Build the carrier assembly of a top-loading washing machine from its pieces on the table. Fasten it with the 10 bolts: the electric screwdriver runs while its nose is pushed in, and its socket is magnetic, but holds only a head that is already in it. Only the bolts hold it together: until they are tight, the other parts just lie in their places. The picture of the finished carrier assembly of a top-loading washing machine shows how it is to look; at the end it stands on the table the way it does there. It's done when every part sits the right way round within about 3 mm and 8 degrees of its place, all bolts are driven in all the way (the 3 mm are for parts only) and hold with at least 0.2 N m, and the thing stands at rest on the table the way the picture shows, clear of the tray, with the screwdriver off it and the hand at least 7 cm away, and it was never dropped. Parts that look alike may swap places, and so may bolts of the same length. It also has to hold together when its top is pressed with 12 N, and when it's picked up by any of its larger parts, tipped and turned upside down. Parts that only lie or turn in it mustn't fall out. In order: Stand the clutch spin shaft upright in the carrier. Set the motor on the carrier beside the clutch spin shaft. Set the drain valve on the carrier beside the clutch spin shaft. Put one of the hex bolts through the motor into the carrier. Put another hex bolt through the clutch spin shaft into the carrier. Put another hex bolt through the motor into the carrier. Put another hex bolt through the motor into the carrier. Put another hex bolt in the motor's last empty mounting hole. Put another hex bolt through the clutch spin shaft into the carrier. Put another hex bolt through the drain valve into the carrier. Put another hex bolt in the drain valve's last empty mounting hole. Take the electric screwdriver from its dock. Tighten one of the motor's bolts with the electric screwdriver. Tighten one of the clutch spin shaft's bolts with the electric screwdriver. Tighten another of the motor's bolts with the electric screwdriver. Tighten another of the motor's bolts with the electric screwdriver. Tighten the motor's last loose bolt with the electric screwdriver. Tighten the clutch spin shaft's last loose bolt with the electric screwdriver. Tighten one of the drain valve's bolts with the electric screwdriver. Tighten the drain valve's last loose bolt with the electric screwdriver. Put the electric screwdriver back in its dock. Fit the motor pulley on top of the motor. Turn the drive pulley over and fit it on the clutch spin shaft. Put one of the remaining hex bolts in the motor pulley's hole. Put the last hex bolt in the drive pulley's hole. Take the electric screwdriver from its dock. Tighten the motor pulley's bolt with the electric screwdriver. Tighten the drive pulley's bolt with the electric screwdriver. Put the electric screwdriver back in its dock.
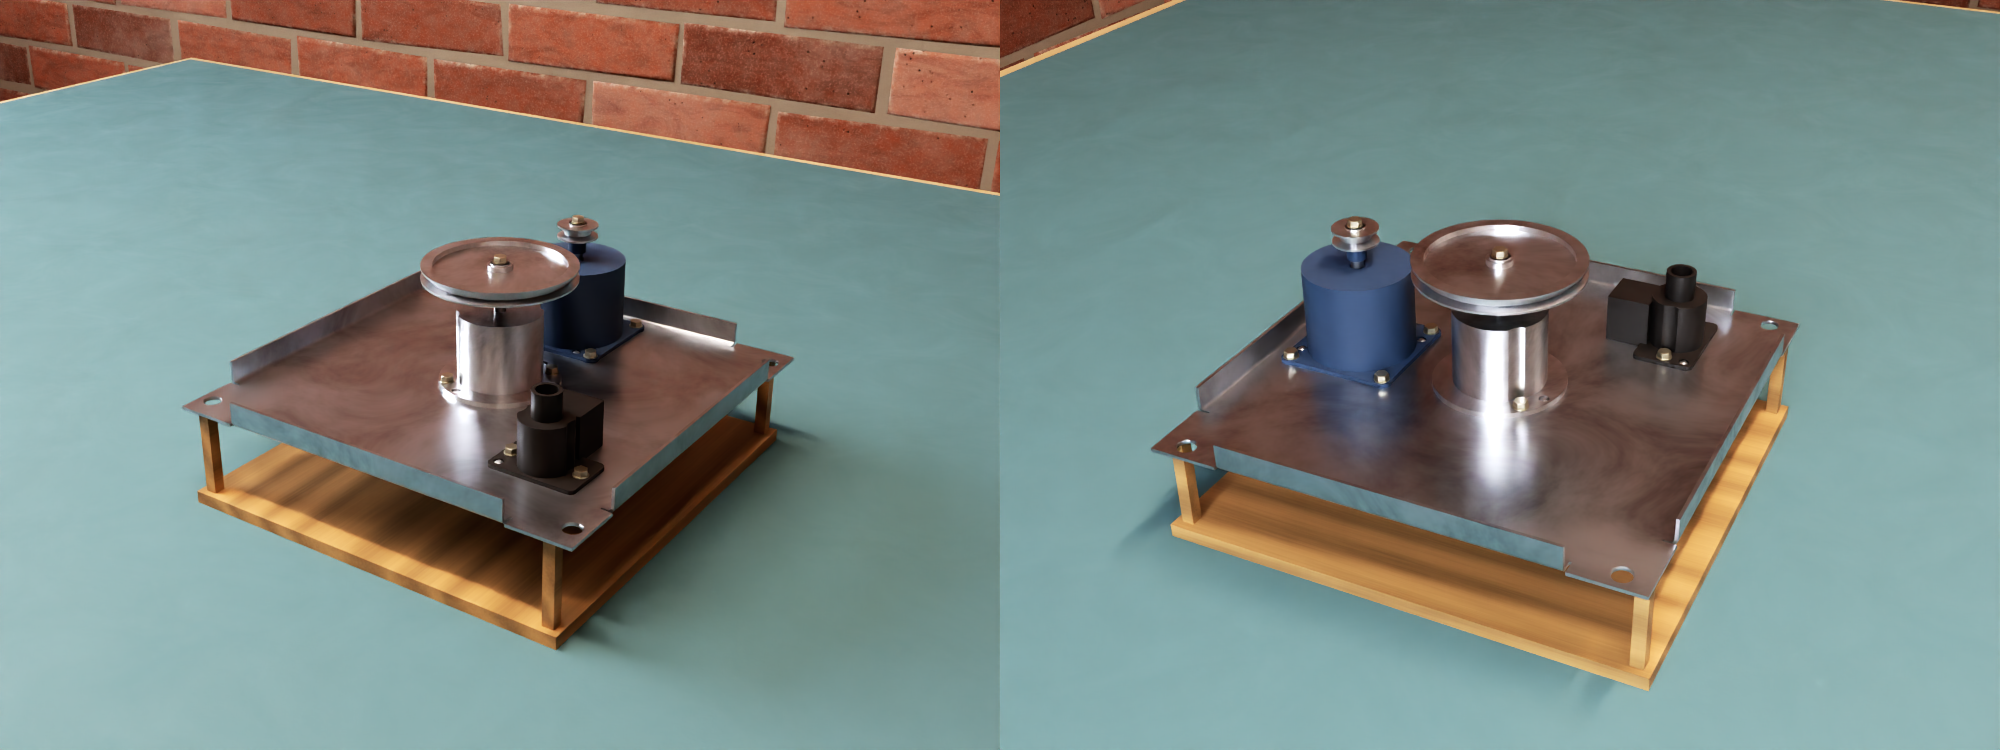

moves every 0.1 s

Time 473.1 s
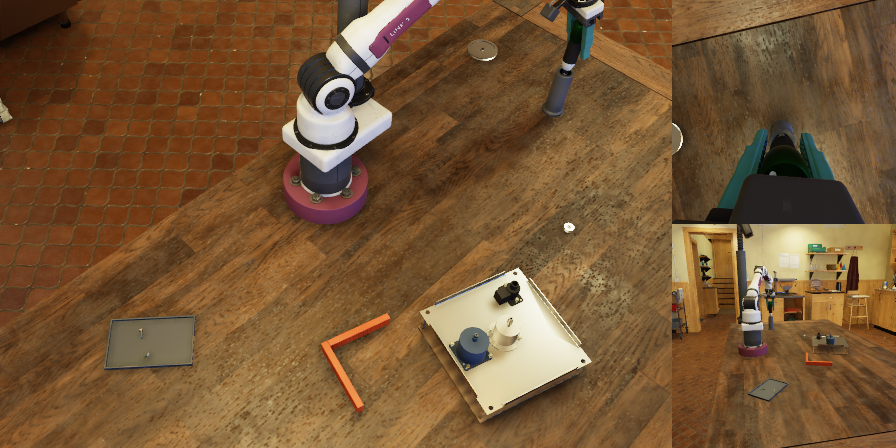C553 R631739547524596512544500410034

R500459499
R499455497
R496456491500502501500
R493460483500504501500
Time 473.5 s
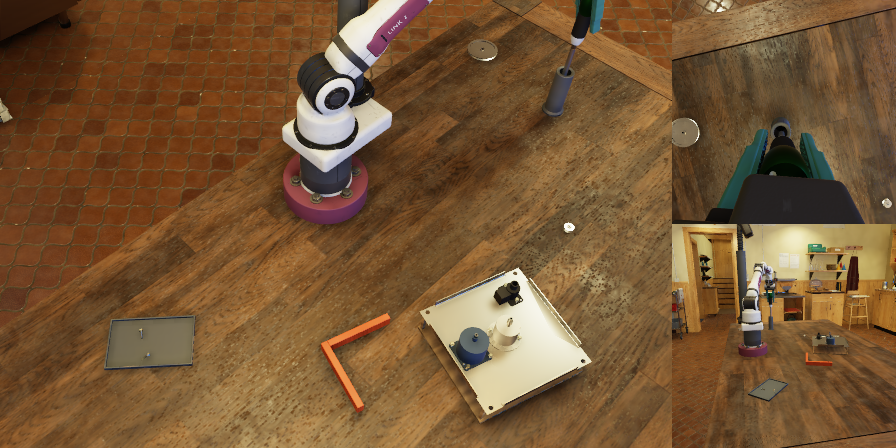C553 R630721546524596512543500410034

R489466473500507501500
R486472464499509502500
R483477458499510502500
R481480454499511502500
